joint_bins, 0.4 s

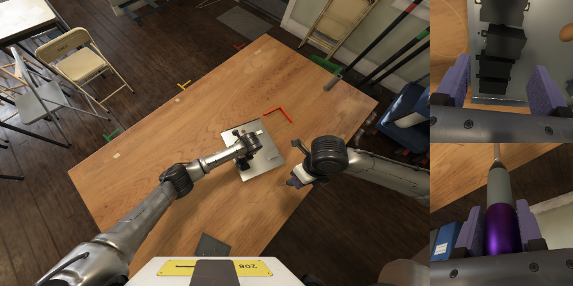R joints 59 71 -73 141 85 -100 48, 275 -302 283, -27 -10 -96, 38 -93 -1, 36. L joints 38 -10 -67 68 30 -93 84, 431 -148 72, 1 0 -100, 33 -94 0, 68. Torso joints 434. Base. Head 0 69. Camera 216 0 797, 36 0 -93, 0 -100 0

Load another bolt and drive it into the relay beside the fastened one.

128 128 128 128 128 128 128 4 129 126 123 111 118 144 124 167 128 128 128 128 128 128
